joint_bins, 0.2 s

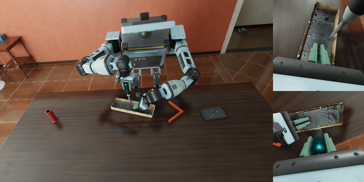R joints 124 36 -75 112 -84 104 93, 463 -141 167, 1 0 -100, -27 -96 0, 34. L joints 102 14 -79 80 -77 60 -51, 513 -100 28, -20 -69 -70, -96 27 0, 8. Torso joints 313. Base. Camera 1240 -23 887, -72 -5 -69, 0 100 -8

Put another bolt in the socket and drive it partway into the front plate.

129 128 128 127 129 128 127 46 128 128 128 128 128 128 128 21 128 128 128 128
